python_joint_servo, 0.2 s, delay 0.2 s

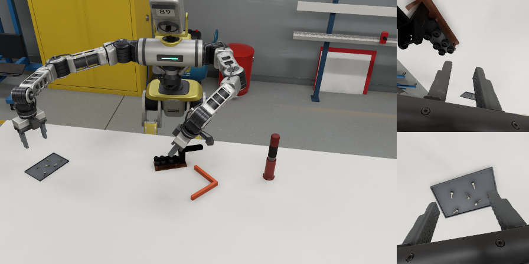R joints 81 62 -73 61 -98 96 124, 489 -509 119, 0 0 -100, -80 59 0, 72. L joints 97 14 -104 46 -47 82 95, 560 50 148, -19 -46 -87, 93 -37 0, 32. Torso joints 322. Base. Camera 1684 150 1055, -81 -1 -59, -3 100 2
right.servo_j([1.416, 1.090, -1.266, 1.068, -1.714, 1.680, 2.164])
right.gripper.move(0.072)
left.servo_j([1.688, 0.247, -1.814, 0.805, -0.818, 1.430, 1.667])
left.gripper.move(0.032)
torso.move(0.322)
base.move(0.000, 0.000, 0.000)

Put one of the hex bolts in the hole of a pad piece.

right.servo_j([1.396, 1.063, -1.269, 1.026, -1.720, 1.651, 2.214])
right.gripper.move(0.017)
